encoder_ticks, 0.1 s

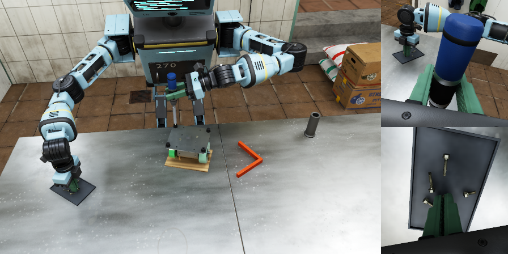R joints 107 39 -74 50 77 -87 -68, 654 -417 16, 0 0 -100, -98 21 0, 3. L joints 127 42 -91 116 -45 21 -44, 466 -37 282, 3 -97 -25, -100 -3 0, 31. Torso joints 333. Base. Camera 1383 -7 948, -74 3 -67, 7 100 -3
3271,2492,1201,2617,2926,1053,1274,3,3492,2522,1018,3363,1540,2289,1552,31,333,0,0,2048

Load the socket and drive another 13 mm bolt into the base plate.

3273,2495,1202,2623,2926,1049,1278,0,3489,2522,1019,3363,1540,2289,1549,0,333,0,0,2048
